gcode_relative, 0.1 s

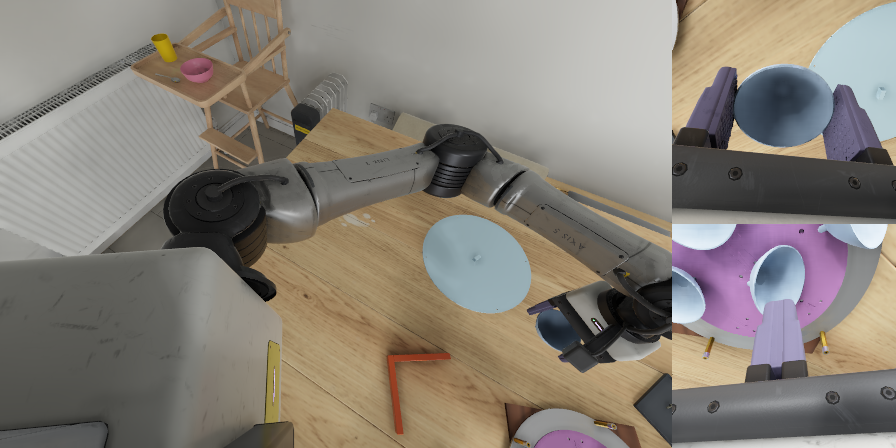R 548 -172 108, 0 0 -100, -98 -18 0, 0. L 540 96 166, -16 -3 -99, -25 97 1, 66. Base. Camera 165 66 630, 4 49 -87, 100 -8 0

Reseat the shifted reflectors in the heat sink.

T1 G91 G1 X0.0 Y0.0 Z0.0 A0.0 B0.0 C0.0 S0.5
T2 G91 G1 X-0.3 Y0.7 Z0.5 A0.0 B0.0 C0.0 S55.0
